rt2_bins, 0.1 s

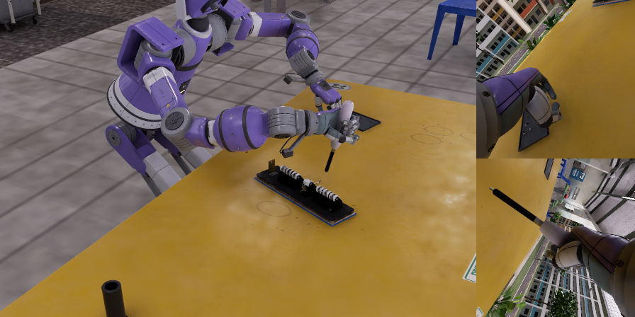R 763 -181 194, 94 19 -27, -19 98 5, 0, tips 35 65 102, 20 40 65, 5 40 64, -10 38 58. L 493 204 20, 14 7 -99, -95 28 -11, 1, tips 18 -35 107, 18 -59 108, 6 -44 74, -10 -41 66. Base. Camera 1275 -1522 905, -49 73 -48, 84 54 -3

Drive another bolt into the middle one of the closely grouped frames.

0 132 116 134 125 114 128 255 128 128 128 128 128 128 128 128 128 128 128 128 130 137 128 125 131 153 251 128 128 128 128 128 128 128 128 128 128 128 128 128 128 128
